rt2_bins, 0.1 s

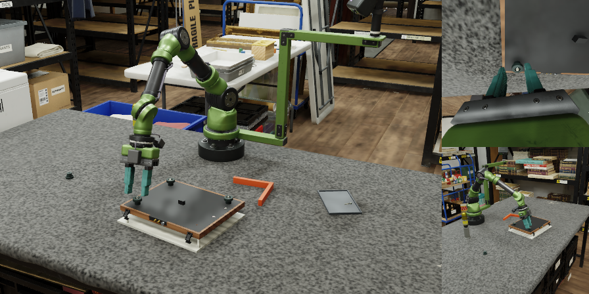R 538 5 85, 32 4 -95, -15 99 0, 39. Camera 1615 794 731, -84 -41 -36, -44 90 1

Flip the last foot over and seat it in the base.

0 129 129 128 128 127 114 149
